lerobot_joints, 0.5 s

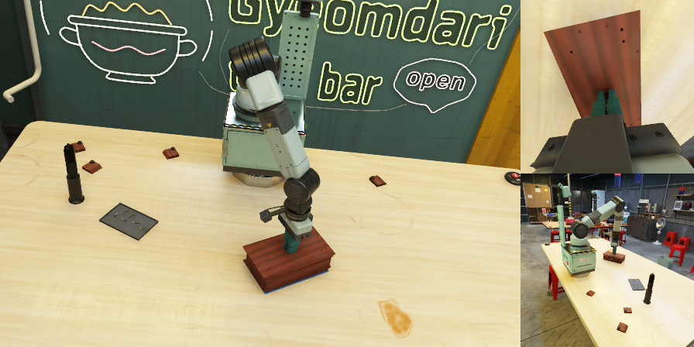R joints 7 54 31 109 -52 32 -60, 437 99 841, 0 0 -100, 86 51 -1, 7. Camera 1511 -35 1917, -79 2 -61, -4 99 9
{"j1.pos": 7.3, "j2.pos": 54.5, "j3.pos": 31.3, "j4.pos": 109.0, "j5.pos": -52.5, "j6.pos": 32.4, "j7.pos": -60.4, "grip.pos": 8}

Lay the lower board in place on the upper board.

{"j1.pos": 5.8, "j2.pos": 54.4, "j3.pos": 29.1, "j4.pos": 108.9, "j5.pos": -51.0, "j6.pos": 30.8, "j7.pos": -61.4, "grip.pos": 0}
